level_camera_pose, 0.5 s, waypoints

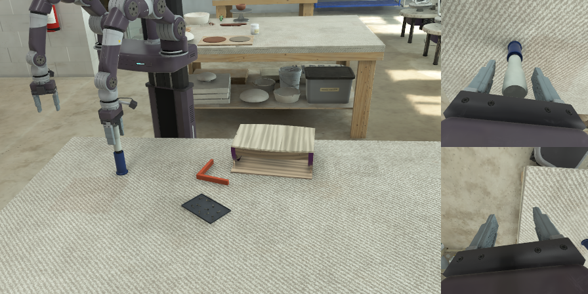R -791 659 1691, 0 100 0, 99 0 12, 68. L -433 681 1416, 0 100 0, -21 0 -98, 70. Base. Camera 841, -2 46 89, 100 4 0
R302665673500600500599500512068 L392670604500600500479500402070 B500500500

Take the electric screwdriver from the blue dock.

L392670604500600500479500402009
